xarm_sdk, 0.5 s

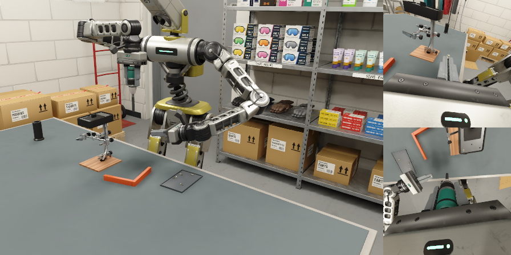R 396 23 332, 1 0 -100, 0 -100 0, 34. L 383 116 133, 9 -98 -18, -100 -9 -1, 2. Base. Camera 1419 835 595, -83 -44 -33, -48 88 2
right.set_servo_cartesian([396.0, 22.9, 332.2, 179.8, -0.7, 0.0])
right.set_gripper_position(263)
left.set_servo_cartesian([383.3, 115.5, 133.5, -177.7, -79.7, -87.4])
left.set_gripper_position(14)
base.move(0.0, 0.0, 0.0)

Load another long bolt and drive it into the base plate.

right.set_servo_cartesian([412.2, -83.0, 367.3, 179.6, -0.6, 0.0])
right.set_gripper_position(0)
left.set_servo_cartesian([383.3, 115.8, 134.0, -177.5, -79.7, -87.5])
left.set_gripper_position(0)
